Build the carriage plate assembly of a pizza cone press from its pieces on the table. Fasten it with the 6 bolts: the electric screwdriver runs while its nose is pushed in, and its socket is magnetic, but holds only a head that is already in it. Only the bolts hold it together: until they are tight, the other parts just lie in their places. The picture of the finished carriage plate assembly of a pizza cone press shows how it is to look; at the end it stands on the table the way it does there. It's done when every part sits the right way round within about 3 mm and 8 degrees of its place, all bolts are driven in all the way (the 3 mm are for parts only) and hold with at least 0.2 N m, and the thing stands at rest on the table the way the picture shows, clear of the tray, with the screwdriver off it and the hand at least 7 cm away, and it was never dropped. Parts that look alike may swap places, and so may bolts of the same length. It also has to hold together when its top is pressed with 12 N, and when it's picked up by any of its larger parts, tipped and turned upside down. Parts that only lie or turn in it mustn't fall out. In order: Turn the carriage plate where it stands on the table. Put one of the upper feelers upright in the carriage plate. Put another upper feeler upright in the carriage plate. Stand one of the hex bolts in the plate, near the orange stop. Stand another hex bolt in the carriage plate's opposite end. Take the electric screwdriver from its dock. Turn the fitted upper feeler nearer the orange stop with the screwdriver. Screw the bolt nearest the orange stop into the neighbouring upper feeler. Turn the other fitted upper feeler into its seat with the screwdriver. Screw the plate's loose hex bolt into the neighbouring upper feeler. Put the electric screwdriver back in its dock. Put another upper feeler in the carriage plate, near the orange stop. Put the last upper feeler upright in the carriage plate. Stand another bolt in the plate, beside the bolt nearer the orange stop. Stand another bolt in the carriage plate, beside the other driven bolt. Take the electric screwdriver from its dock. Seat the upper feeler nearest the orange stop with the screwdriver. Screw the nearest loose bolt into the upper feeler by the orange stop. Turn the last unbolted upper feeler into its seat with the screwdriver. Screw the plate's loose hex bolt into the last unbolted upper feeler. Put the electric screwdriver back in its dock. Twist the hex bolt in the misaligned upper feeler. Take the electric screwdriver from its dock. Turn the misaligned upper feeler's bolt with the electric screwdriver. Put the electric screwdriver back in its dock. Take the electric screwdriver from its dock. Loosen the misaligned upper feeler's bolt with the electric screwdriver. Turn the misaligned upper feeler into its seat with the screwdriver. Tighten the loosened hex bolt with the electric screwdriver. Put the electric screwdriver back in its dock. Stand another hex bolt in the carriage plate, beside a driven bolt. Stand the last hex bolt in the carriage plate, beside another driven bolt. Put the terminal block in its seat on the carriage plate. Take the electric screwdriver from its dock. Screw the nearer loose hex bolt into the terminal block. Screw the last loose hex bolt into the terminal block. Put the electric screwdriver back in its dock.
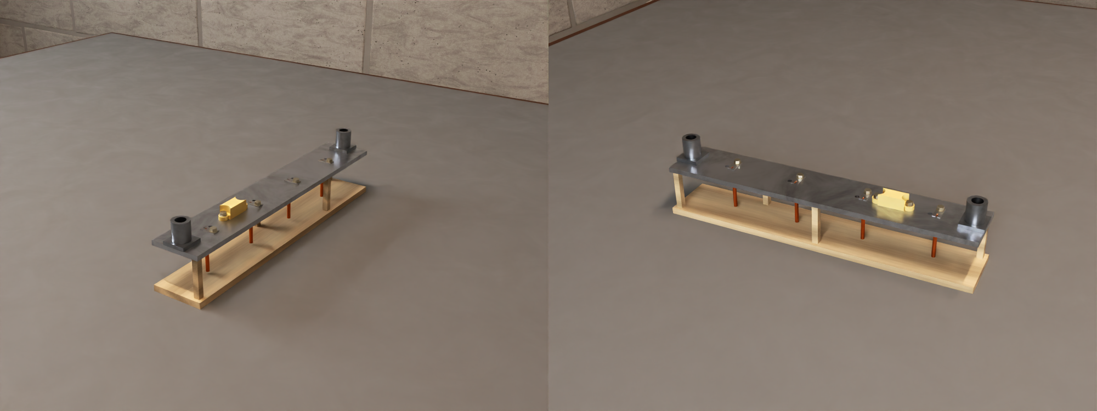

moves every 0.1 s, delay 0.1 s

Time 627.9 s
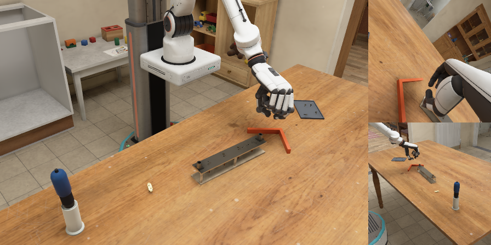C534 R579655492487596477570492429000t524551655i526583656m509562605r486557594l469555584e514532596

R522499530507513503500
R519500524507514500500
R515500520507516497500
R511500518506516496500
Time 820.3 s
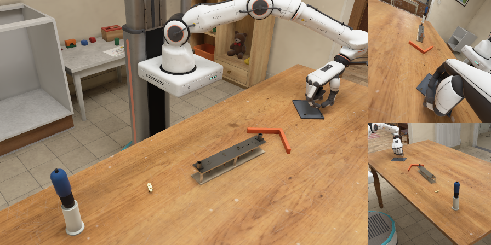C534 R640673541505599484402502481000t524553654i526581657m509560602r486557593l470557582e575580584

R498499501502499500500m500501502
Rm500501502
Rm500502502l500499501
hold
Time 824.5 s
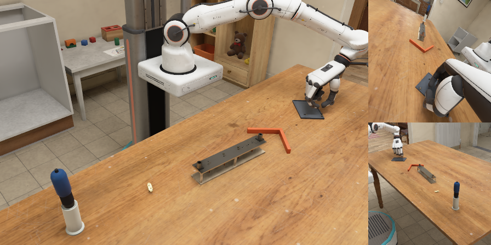C534 R640673541505599488402502480001t524550655i525583657m509562605r486557594l470555584e575580583

R502503488503500500500
R502503487503499501500
R502503488503499501500
R502503492
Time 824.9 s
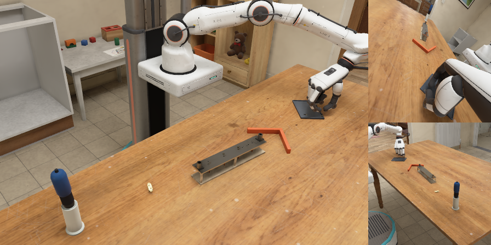C534 R641675536503600492402502480001t524550655i525583657m509562605r486557594l470555584e576585580

R501504496
R500504499
R498503500
R498502501
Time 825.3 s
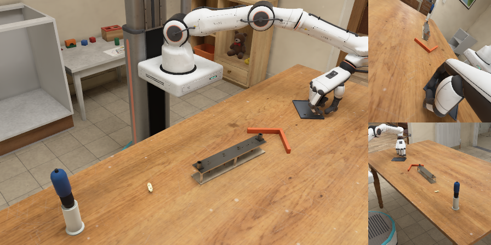C534 R642677534503600493402502480001t524550655i525583657m509562605r486557594l470555584e577590578

hold
R499500501
hold
hold
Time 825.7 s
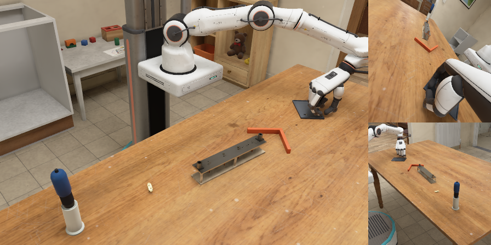C534 R642678535503600493402502479001t524550655i525583657m509562605r486557594l470555584e577590578

hold
hold
R498499500
R497499499
R497499499
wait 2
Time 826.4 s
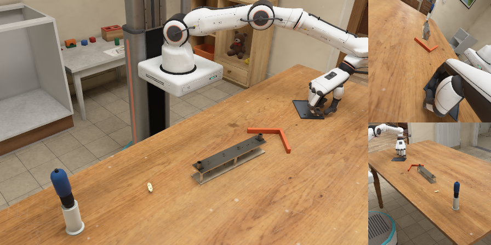C534 R641678534503600493402502480001t524550655i525583657m509562605r486557594l470555584e577589578

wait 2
Rt500503500i500496500
Rt500505500i501494500
hold
Rt500504500i501494499
Rt500503500
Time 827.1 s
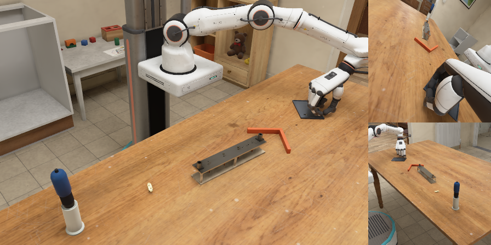C534 R641678534503600493402502479000t524554655i526578657m509562605r486557594l470555584e577589578

Rt500504500
Rt500500499
Rt500502498i500497498m500500497r499501497l500501498
Rm500499495r500500496l500500496
